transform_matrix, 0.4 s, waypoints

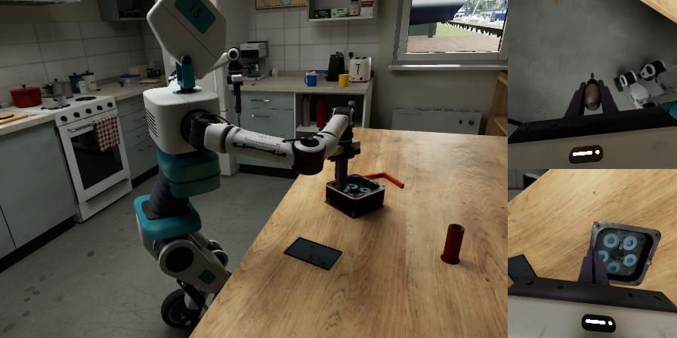R 504 -310 95, 1 0 -100, 100 7 1, 3. L 420 393 262, 0 -1 -100, -27 -96 1, 29. Base. Camera -238 -1196 650, 38 84 -39, 90 -43 -5
right matrix: -0.075 0.997 0.010 0.504 0.997 0.075 -0.004 -0.310 -0.005 0.010 -1.000 0.095; gripper: 0.003
left matrix: 0.964 -0.266 0.004 0.420 -0.266 -0.964 -0.008 0.393 0.006 0.006 -1.000 0.262; gripper: 0.029
base: 0.000 0.000 0.000

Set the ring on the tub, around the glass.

right matrix: -0.076 0.997 0.008 0.503 0.997 0.076 0.002 -0.309 0.001 0.008 -1.000 0.099; gripper: 0.000
left matrix: 0.964 -0.266 0.004 0.420 -0.266 -0.964 -0.008 0.393 0.006 0.006 -1.000 0.263; gripper: 0.000
